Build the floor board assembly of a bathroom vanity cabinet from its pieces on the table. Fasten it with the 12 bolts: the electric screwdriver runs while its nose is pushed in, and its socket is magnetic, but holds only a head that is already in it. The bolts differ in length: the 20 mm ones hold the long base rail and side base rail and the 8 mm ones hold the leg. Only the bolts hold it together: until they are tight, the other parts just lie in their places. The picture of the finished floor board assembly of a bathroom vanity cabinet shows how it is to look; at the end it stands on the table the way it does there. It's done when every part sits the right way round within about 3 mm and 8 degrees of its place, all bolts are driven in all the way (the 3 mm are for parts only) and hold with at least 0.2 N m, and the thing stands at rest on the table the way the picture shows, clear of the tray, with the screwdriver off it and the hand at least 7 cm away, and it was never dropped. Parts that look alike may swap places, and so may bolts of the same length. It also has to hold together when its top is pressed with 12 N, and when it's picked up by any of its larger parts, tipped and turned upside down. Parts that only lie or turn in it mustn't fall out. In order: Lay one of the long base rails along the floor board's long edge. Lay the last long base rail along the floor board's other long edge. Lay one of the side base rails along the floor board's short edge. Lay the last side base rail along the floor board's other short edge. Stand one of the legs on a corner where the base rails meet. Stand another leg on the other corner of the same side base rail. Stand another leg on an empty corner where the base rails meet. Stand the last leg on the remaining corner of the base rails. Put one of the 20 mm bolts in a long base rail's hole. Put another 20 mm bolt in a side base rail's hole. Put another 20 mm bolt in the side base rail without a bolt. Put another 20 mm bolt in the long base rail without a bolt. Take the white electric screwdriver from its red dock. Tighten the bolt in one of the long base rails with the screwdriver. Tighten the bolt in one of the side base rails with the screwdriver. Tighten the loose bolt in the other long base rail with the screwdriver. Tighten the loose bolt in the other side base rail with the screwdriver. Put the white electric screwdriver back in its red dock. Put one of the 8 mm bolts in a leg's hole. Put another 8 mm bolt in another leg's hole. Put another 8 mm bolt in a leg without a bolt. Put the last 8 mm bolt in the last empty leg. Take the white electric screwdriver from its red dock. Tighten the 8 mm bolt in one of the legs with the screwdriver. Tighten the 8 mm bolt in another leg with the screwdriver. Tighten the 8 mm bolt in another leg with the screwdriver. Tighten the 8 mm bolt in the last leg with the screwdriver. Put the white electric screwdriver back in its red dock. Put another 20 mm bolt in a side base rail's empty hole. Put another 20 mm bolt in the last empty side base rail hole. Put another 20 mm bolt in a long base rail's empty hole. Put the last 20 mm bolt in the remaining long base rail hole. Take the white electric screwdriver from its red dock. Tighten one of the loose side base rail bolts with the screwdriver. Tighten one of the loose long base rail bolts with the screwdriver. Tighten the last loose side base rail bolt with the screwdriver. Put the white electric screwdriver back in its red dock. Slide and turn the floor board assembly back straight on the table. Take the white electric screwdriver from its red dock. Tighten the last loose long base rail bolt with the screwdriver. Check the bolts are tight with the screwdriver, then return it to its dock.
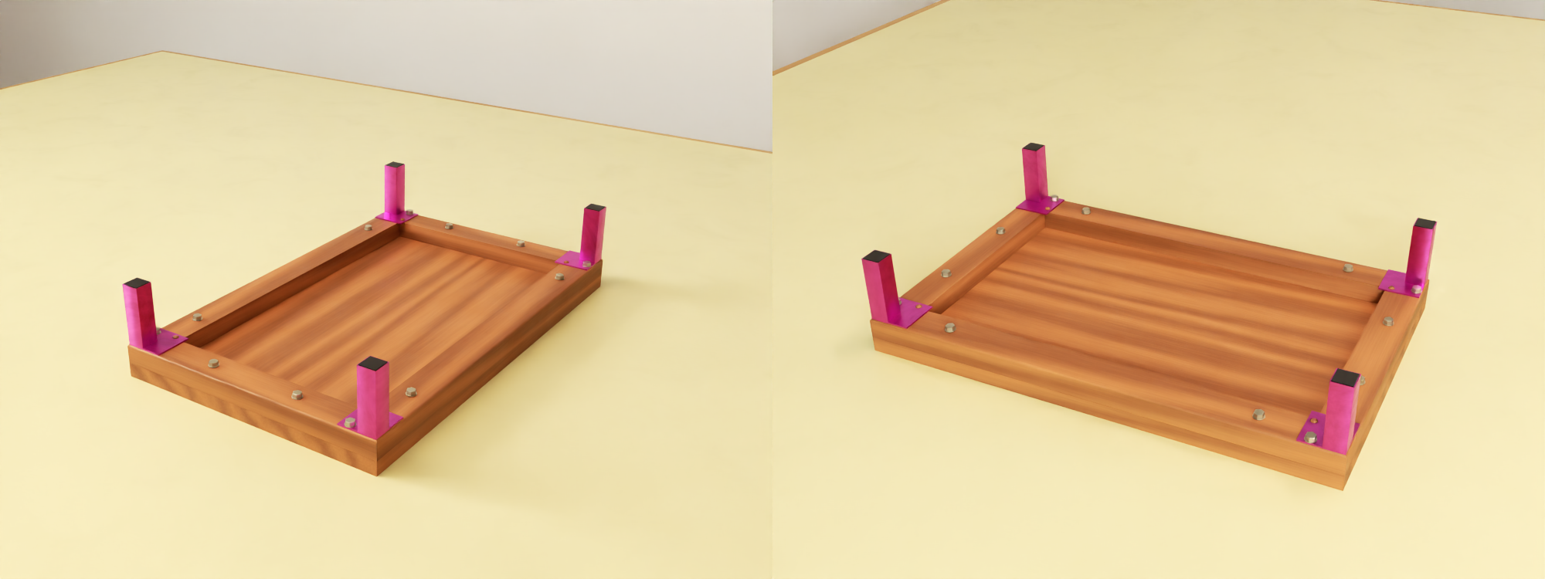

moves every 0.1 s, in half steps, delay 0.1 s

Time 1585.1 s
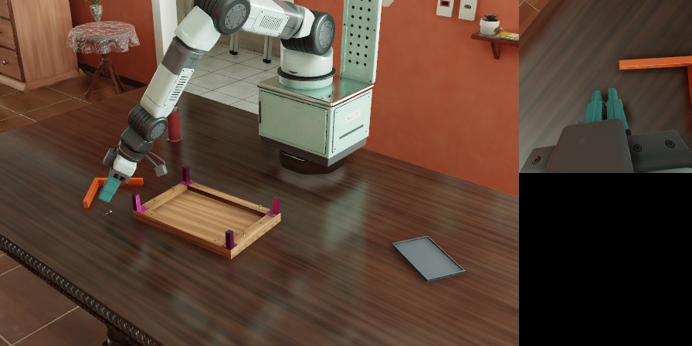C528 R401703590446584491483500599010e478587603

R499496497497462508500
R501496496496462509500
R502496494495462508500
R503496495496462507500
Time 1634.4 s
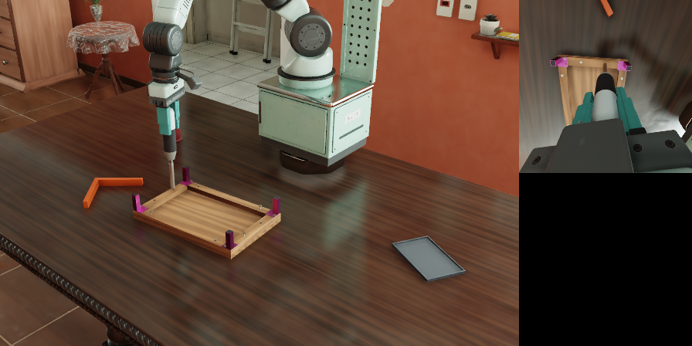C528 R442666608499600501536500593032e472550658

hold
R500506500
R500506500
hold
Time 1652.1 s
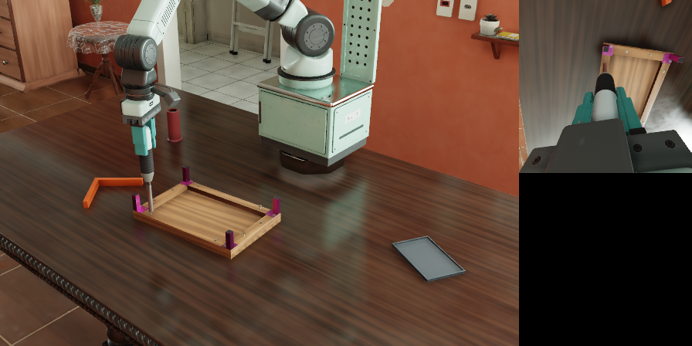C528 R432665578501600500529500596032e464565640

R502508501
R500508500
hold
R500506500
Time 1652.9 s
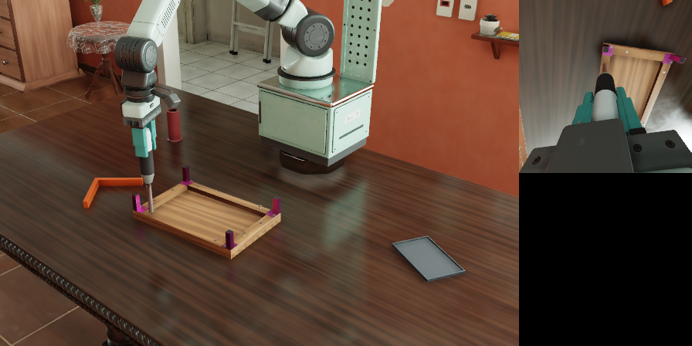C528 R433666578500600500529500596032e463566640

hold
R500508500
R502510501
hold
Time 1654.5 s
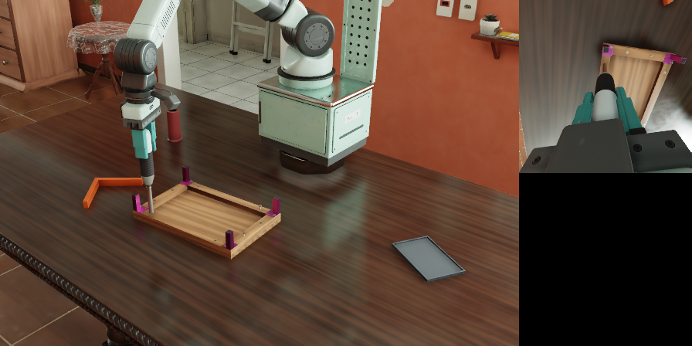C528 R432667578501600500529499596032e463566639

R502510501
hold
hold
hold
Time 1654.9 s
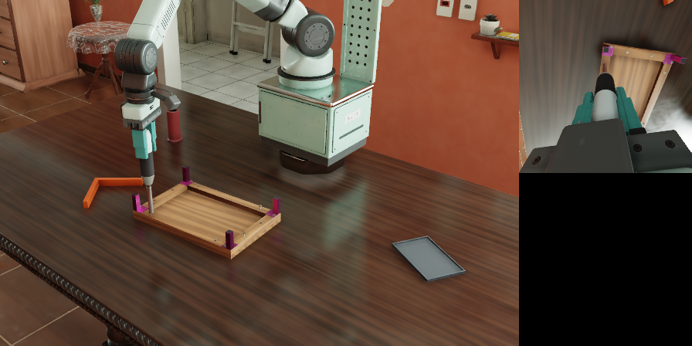C528 R432667578500600500529500596032e463566639

hold
hold
R502510501
hold
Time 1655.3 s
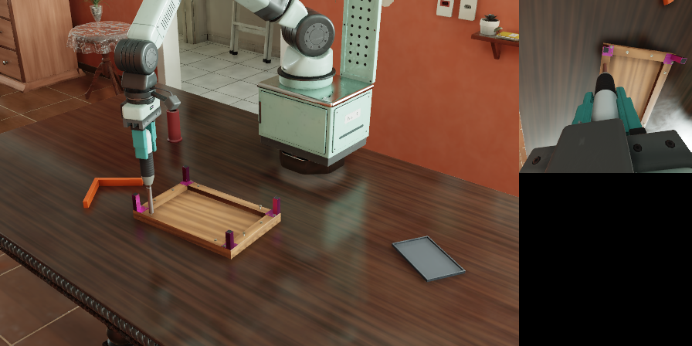C528 R432667578500600500529500596032e463566639

hold
hold
hold
R500510500
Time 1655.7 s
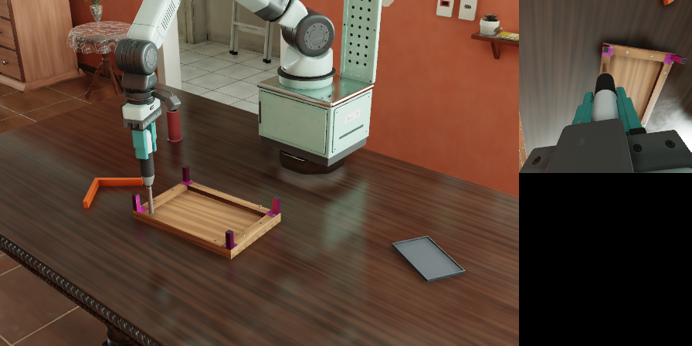C528 R433668578500600500529500596032e463566639

hold
hold
R502510501
hold
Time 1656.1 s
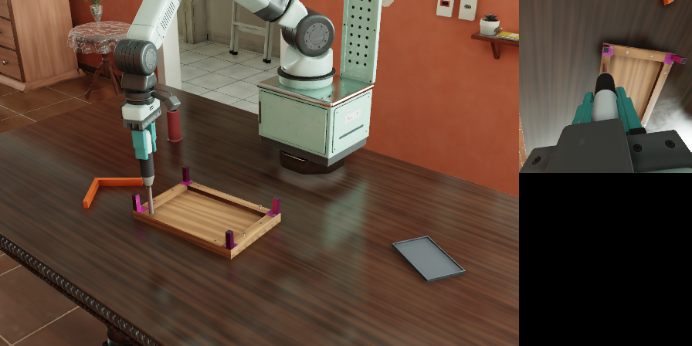C528 R432668578501600500529499596032e463566639

hold
hold
hold
hold
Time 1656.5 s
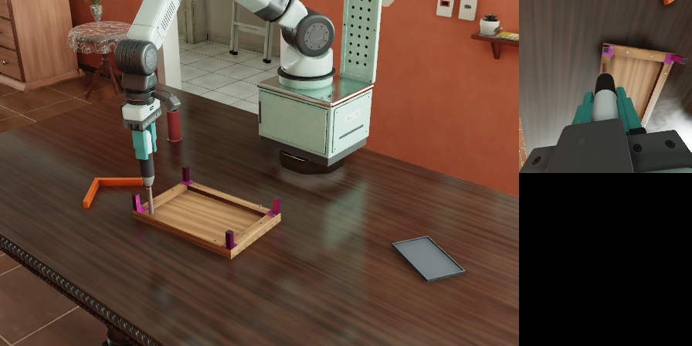C528 R432668578500600500529500596032e463566639

R502510501
hold
hold
R500510500
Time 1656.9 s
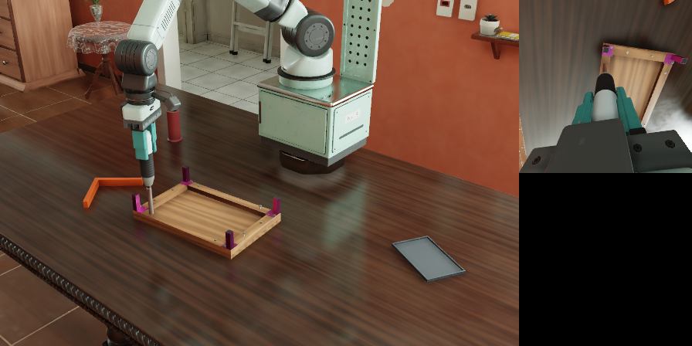C528 R433668578500600500529500596032e463566639

hold
hold
hold
R502510501
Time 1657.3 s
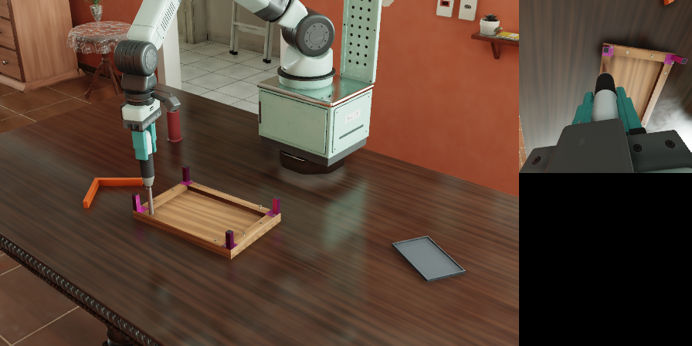C528 R432668578501600500529499596032e463567639

hold
hold
hold
hold
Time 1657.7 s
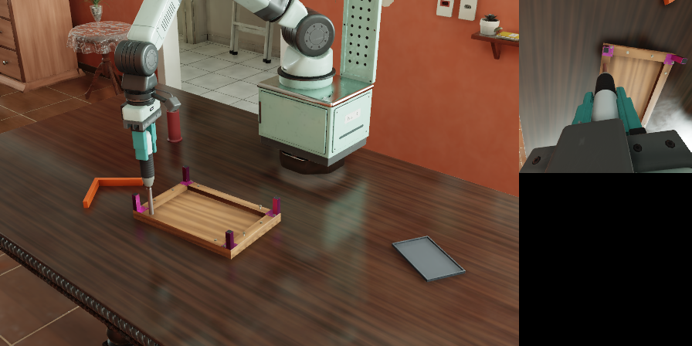C528 R432668578500600500529500596032e463566639

hold
hold
R500510500
hold
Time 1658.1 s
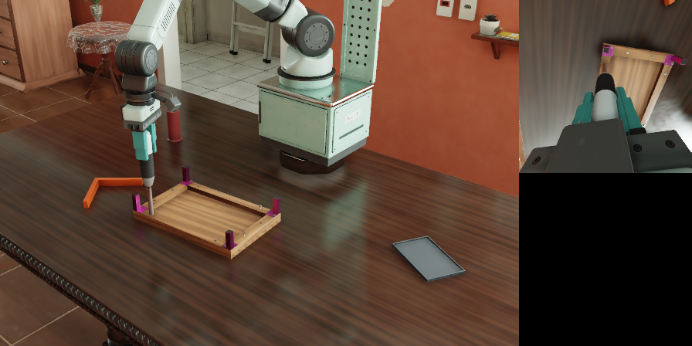C528 R432668578500600500528500596032e463567639

hold
R502510501
hold
hold
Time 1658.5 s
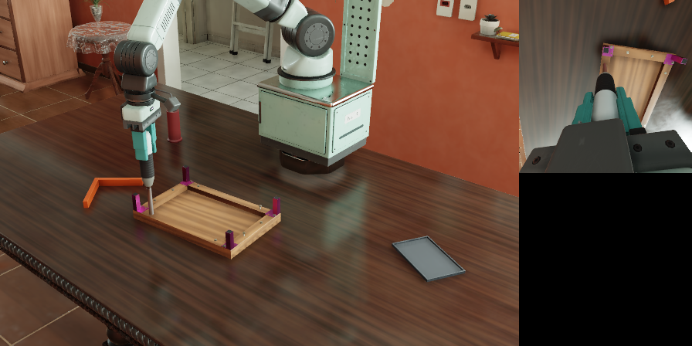C528 R432668578500600500529500596032e463567639

hold
R502508501500496500500
R502500501500492500500
R502464501500490500500
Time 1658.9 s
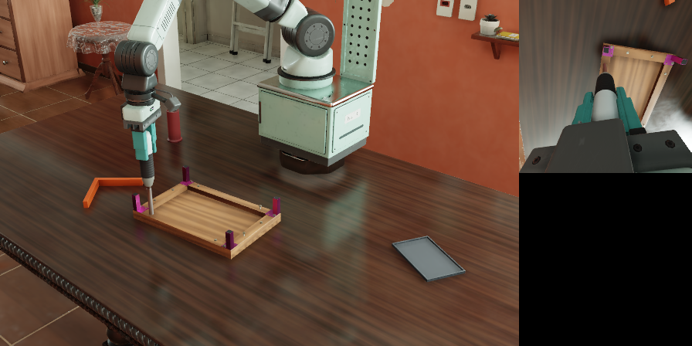C528 R432668578500600500528500596032e463567639

R501424503500490500500
R502416501
R500442500
R503474499
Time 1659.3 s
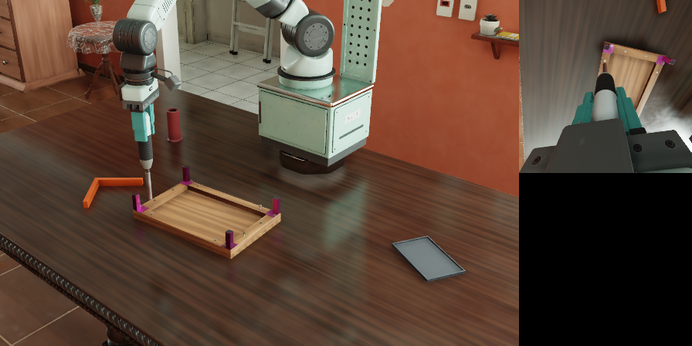C528 R433656578500600500523500597032e466561642

hold
hold
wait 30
R501498498
R510498495500498500500
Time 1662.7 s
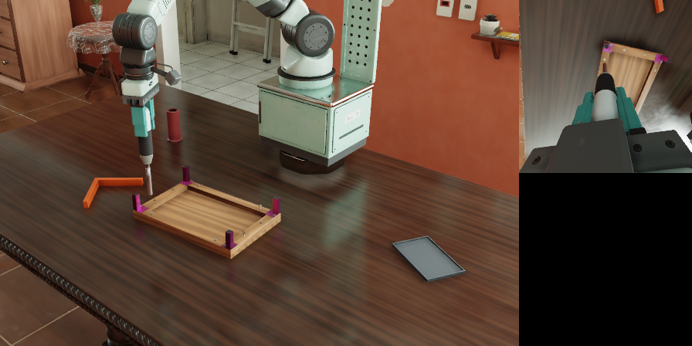C528 R433654578500600500523500597032e467560642

R524498489500494500500
R544500481500488500500e508494495
R562502474500482500500
R578502465500478500500
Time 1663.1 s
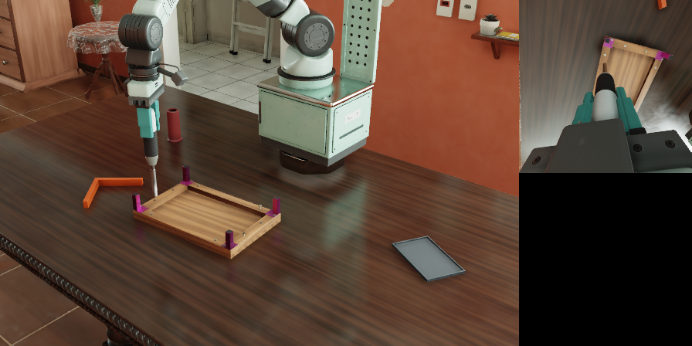C528 R438654576500600500518500598032e469559642

R589502458500476500500
R592504458500474500500
R594504459498474499500e520496473
R595506457498474499500
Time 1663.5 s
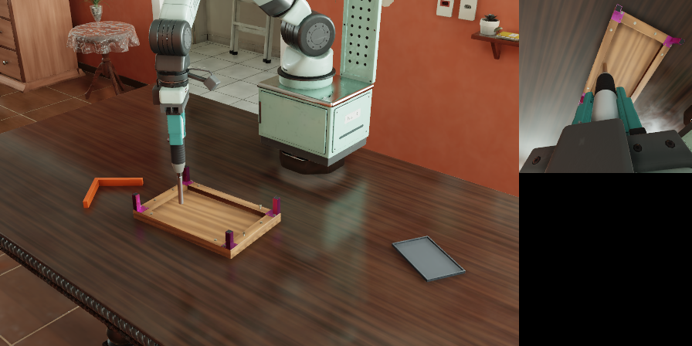C528 R455655568500600500502500600032e474557636

R595508457500474500500
R595508457500474500500
R588508460500476500500
R574512467500480500500e515512467
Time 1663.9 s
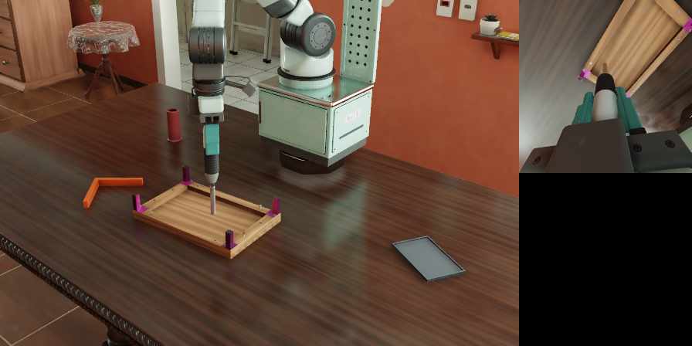C528 R475657559500600500483500598032e479557629

R557518475500486500500
R535522487500492500500
R519520493498494499500
R507516497
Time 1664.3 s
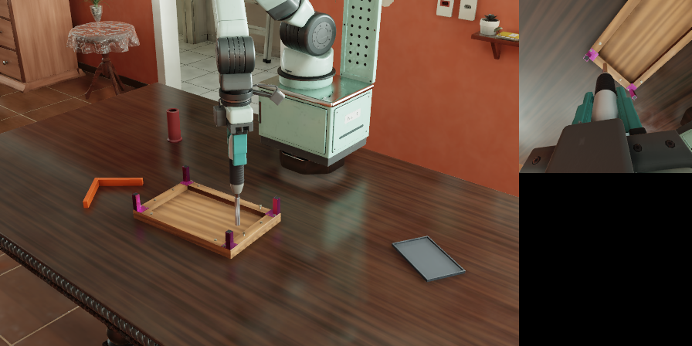C528 R487660553500600500472500596032e481559622

R501510498
R500504500
hold
hold
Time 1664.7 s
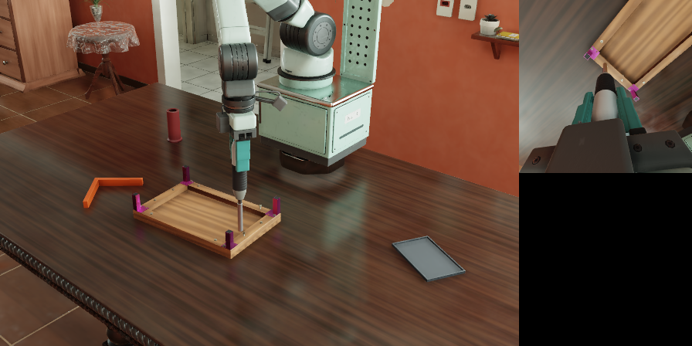C528 R488663553500600499471501596032e481560621

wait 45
R504500501
R509502504
R511502505
R510500507
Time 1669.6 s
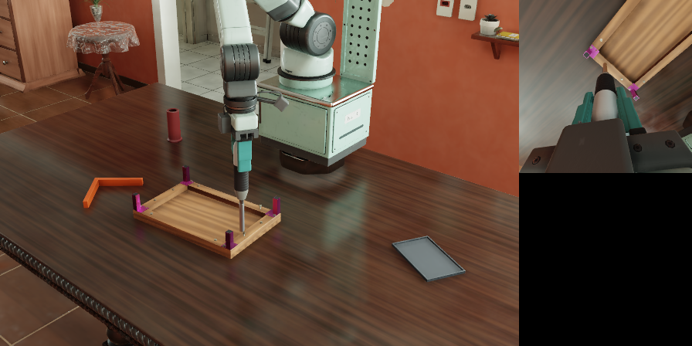C528 R489664553500600499471501596032e481560621

R507500504
hold
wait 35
R498498499
hold
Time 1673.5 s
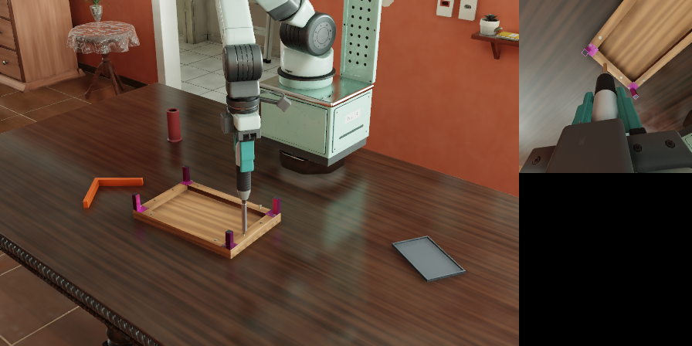C528 R490664554500600499471501596032e482560621

hold
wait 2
Re511494498
hold
hold
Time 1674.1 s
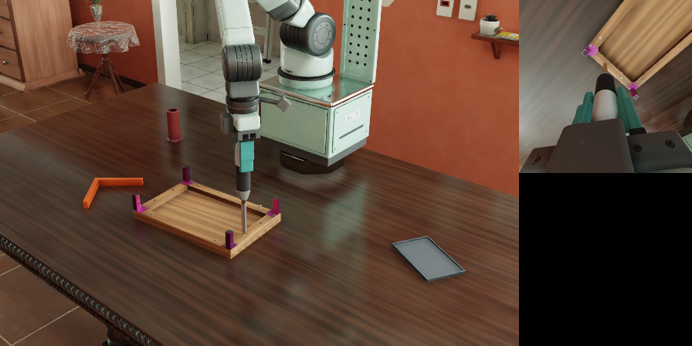C528 R490664554500600499471501596032e482559621

hold
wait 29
R500502500
R500504500
R500506500
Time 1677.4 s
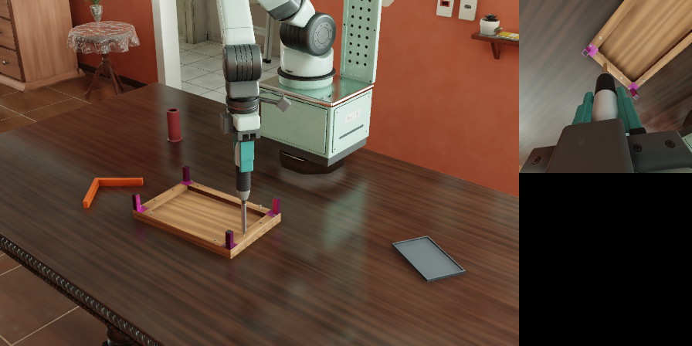C528 R490664554500600499471501596032e483559621

R500504500
R500504500
R500504500
R500506500
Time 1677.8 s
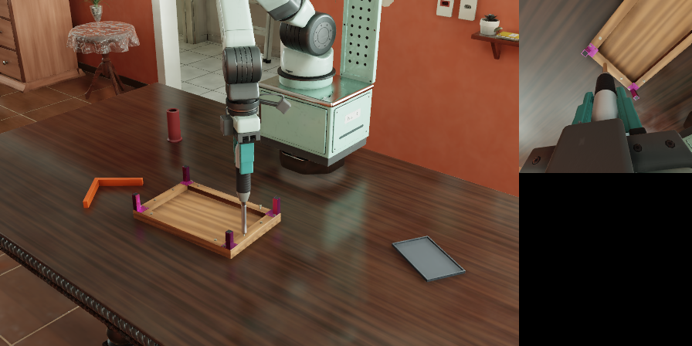C528 R490665554500600499471501596032e483559620

R500506500
R500506500
R500508500
hold
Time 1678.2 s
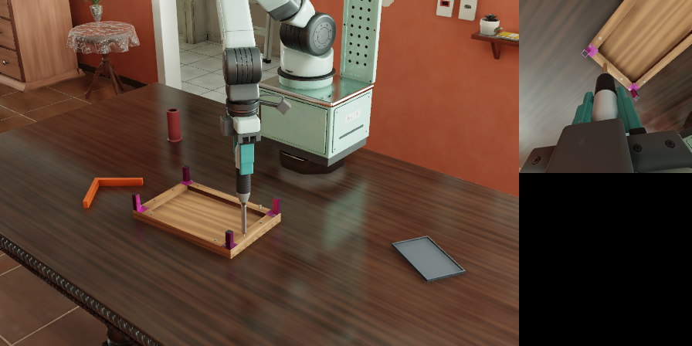C528 R490666554500600500471500596032e483560620

hold
hold
R500506500
hold
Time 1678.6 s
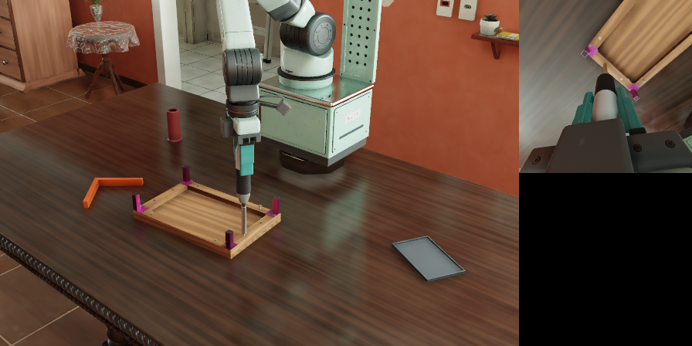C528 R490666554500600500471500596032e483560620

R500506500
R500506500
R500508500
hold
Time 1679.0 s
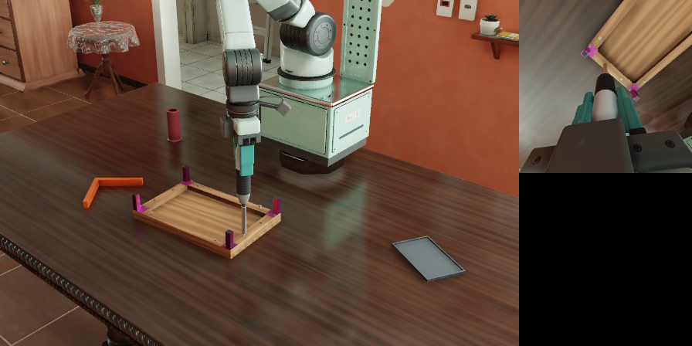C528 R490666554500600500471500596032e483560620

hold
hold
R500508500
hold
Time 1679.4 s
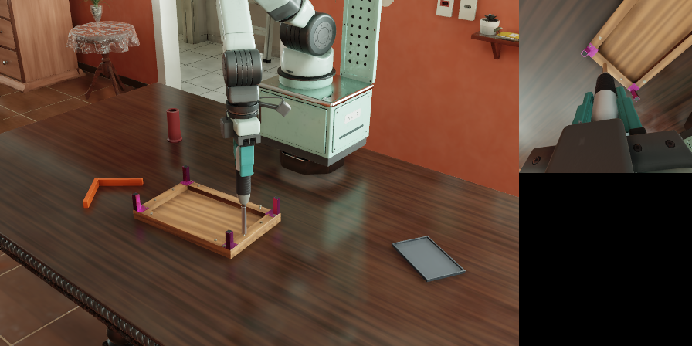C528 R490667554500600500471500596032e483560619

hold
hold
hold
R500508500
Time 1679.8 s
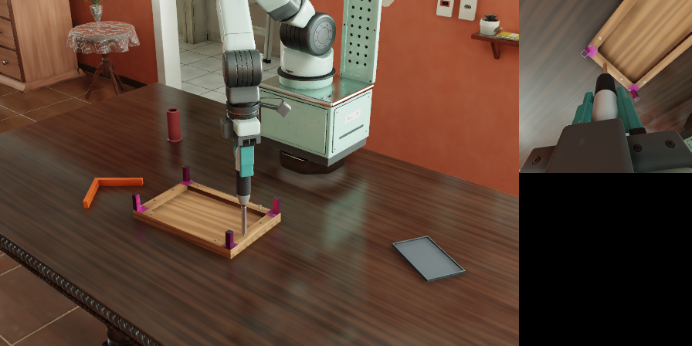C528 R490667554500600500471500596032e483560619

hold
hold
hold
hold
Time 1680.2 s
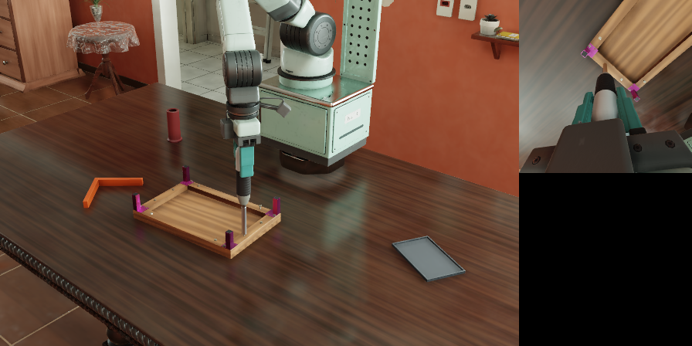C528 R490667554500600500471500596032e483560619

R499508502
hold
hold
R500508500
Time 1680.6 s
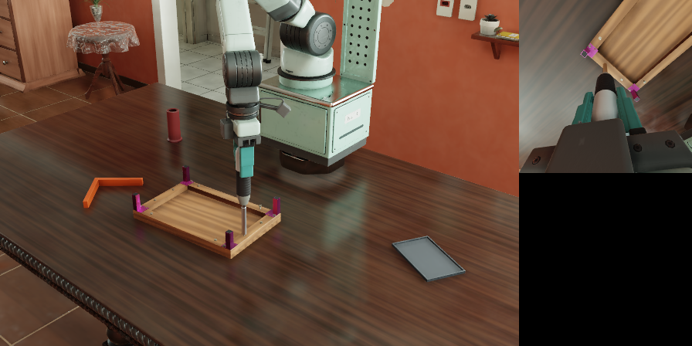C528 R490667554500600500471500596032e483560619

hold
hold
hold
hold
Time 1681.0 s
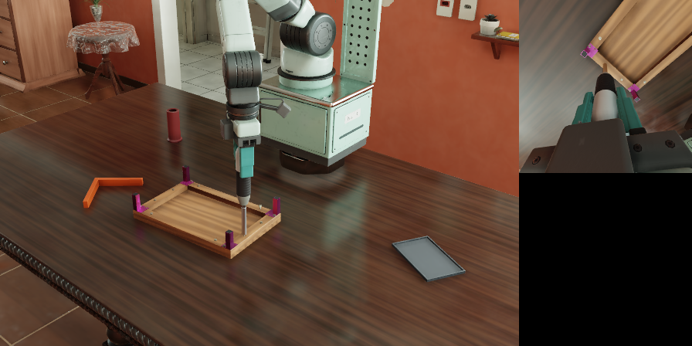C528 R490667554500600500471500596032e483561619

hold
R500508500
hold
hold
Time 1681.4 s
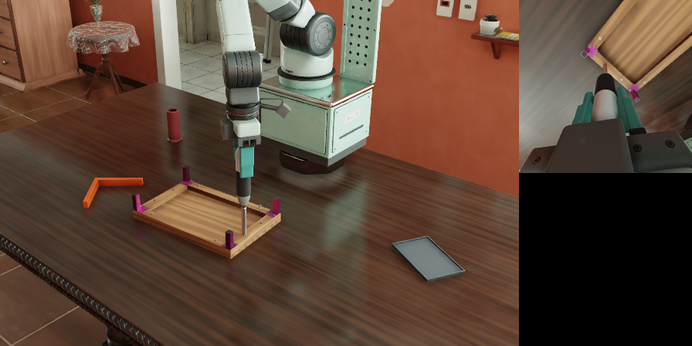C528 R490667554500600500471500596032e483561619

R500508500
hold
hold
R499508502
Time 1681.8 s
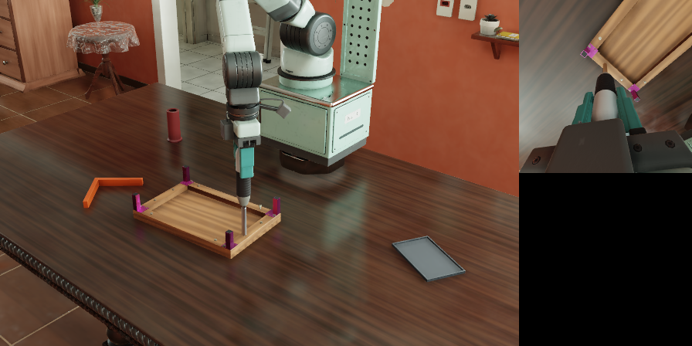C528 R490668554500600500471500596032e483561619

hold
hold
R500508500
hold
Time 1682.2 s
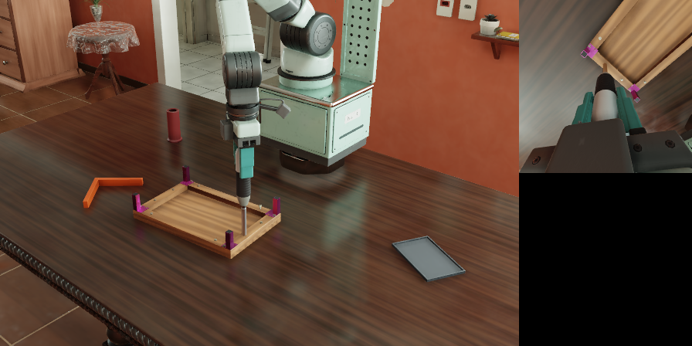C528 R490668554500600500471500596032e483561619

hold
hold
hold
R500508500
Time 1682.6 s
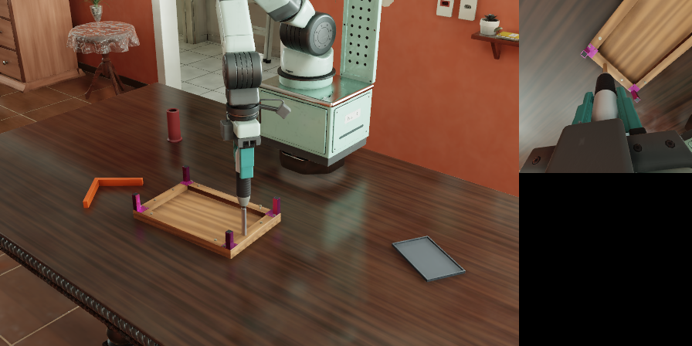C528 R490668554500600500471500596032e483561619

hold
hold
R500508500
hold
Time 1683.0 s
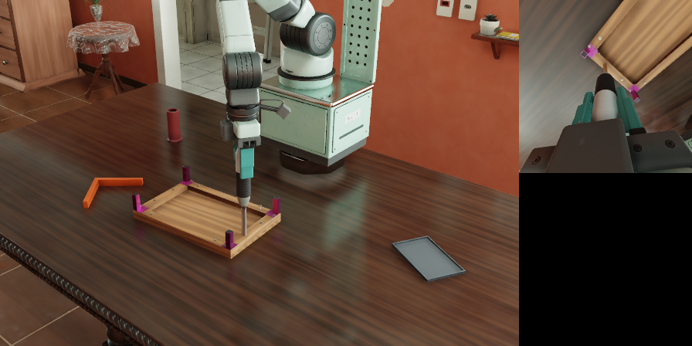C528 R490668554500600500471500596032e483561619

hold
R499508502
hold
hold
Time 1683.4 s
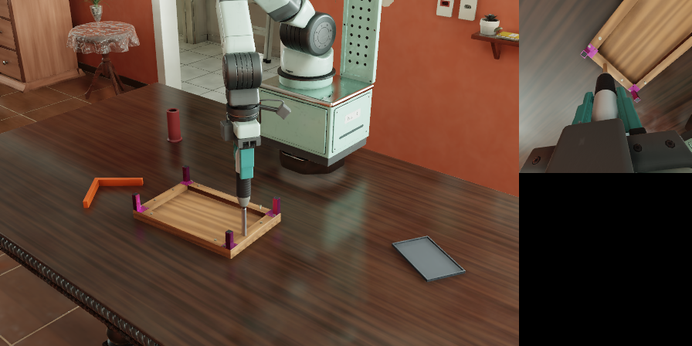C528 R490668554500600500471500596032e483561619

R500508500
hold
hold
hold
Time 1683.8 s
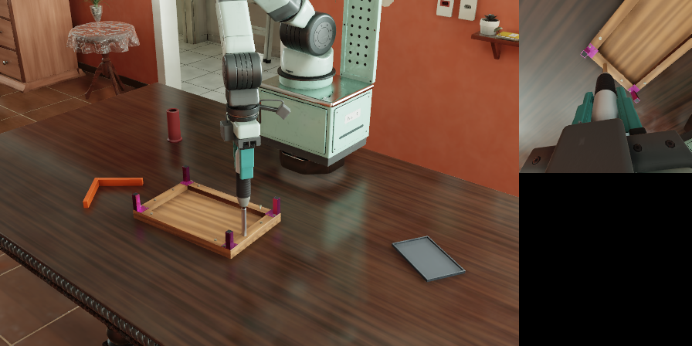C528 R490668554500600500470500595032e483561619

hold
hold
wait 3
Re695448432
hold
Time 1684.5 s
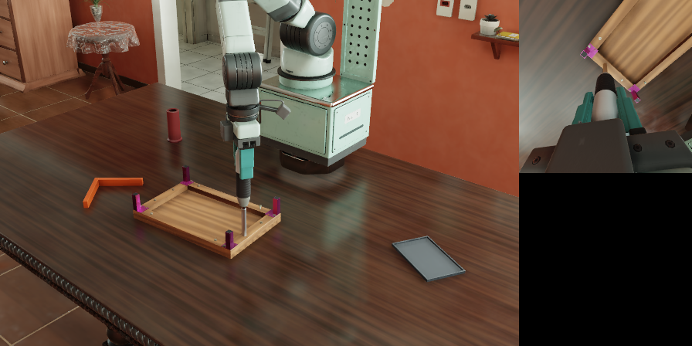C528 R490668554500600500471500596032e483561619

R498498499500500500500
R497498498
R498502499
hold
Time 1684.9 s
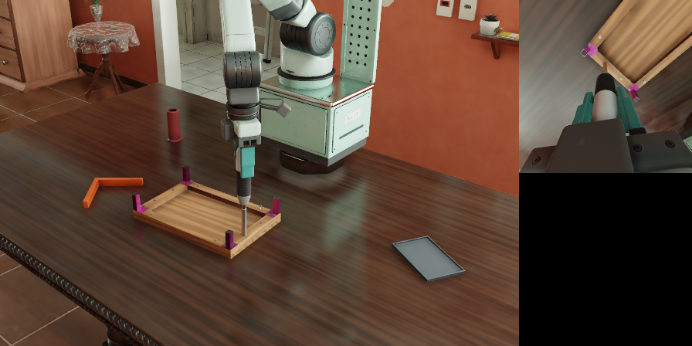C528 R490668554501600500470500595032e486559618

hold
hold
hold
hold
